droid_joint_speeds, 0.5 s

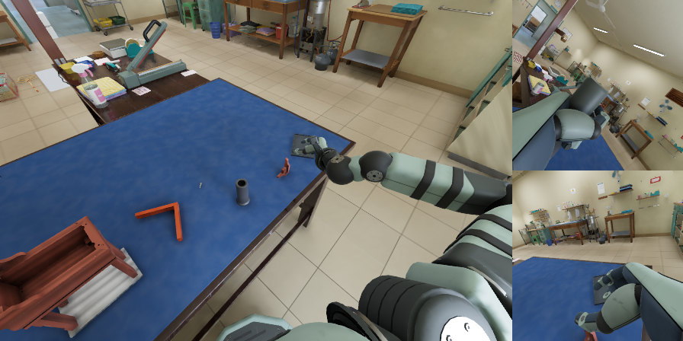R joints 116 86 57 127 27 49 5, 534 -353 923, 76 41 -51, 47 -88 0, 27, tips 13 12 104, 13 66 106, 5 36 62, -8 34 55. L joints 148 61 24 80 -30 -31 34, 591 308 1213, 17 -98 5, -99 -17 -3, 0, tips 29 -55 85, 17 -31 59, 5 -30 58, -8 -27 53. Torso joints 630. Base. Head -23 48. Camera 126 -27 1362, 62 -26 -74, -38 -92 0

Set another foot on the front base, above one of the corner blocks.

[0.00, 0.00, 0.00, 0.01, 0.01, 0.01, 0.01, 0.67, 0.000, 0.000, 0.000, 0.000, 0.000, 0.000, 0.000, 0.000, 0.000, 0.000, 0.000, 0.000, 0.01, 0.01, 0.00, 0.00, 0.00, -0.01, 0.00, 1.00, 0.002, 0.001, 0.002, 0.000, 0.000, 0.000, 0.000, 0.000, 0.000, 0.000, 0.000, 0.000, 0.000, -0.004, 0.014, -0.046, 0.00, 0.00]
